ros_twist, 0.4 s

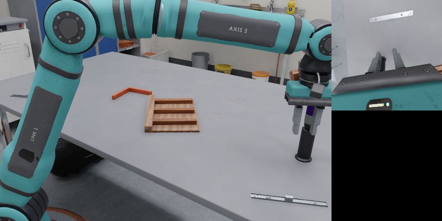R 713 -455 159, 0 0 -100, -77 63 0, 32. Base. Camera 40 -858 526, 49 77 -41, 84 -54 -1

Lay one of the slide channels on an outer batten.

twist: {linear: {x: -0.139, y: -0.070, z: -0.130}, angular: {x: -0.01, y: 0.01, z: -0.13}}
gripper: {position: 0.032}
cmd_vel: {linear: {x: 0.000, y: 0.000}, angular: {z: 0.000}}
